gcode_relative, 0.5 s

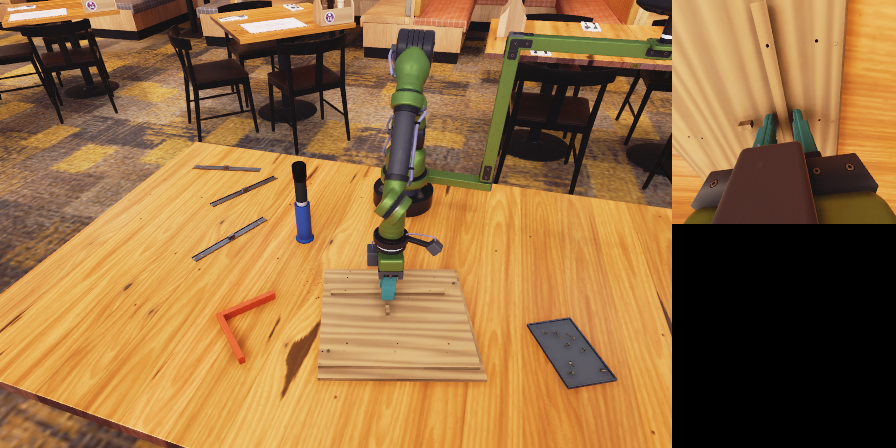R 391 44 32, 0 0 -100, -96 -29 0, 27. Camera 1059 164 720, -75 -26 -60, -31 95 -2

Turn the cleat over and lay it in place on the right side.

G91 G1 X0.0 Y0.0 Z3.5 A0.0 B0.0 C0.0 S0.0
